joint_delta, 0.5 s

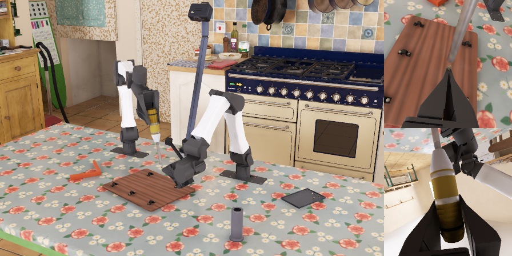R joints 48 -11 104 16 84 3, 332 35 1045, 54 77 -34, -80 60 8, 36. L joints 10 18 115 49 34 87, 339 81 858, -17 -81 -56, -98 20 1, 1. Camera 1764 1012 1600, -83 -47 -32, -49 87 -1

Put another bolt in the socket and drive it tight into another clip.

R500500500500500500490 L500500500500474515499
